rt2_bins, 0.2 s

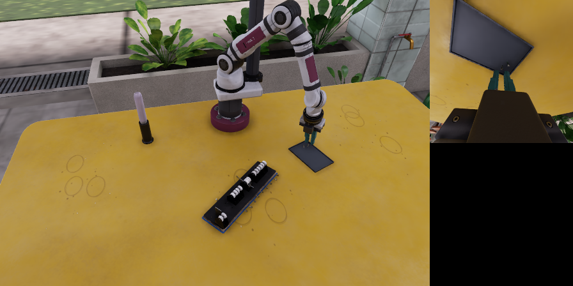R 228 271 31, -18 19 -97, -71 -70 -1, 11. Camera 1053 -237 860, -73 11 -68, 18 98 -2

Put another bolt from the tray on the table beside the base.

0 129 128 121 128 128 128 219
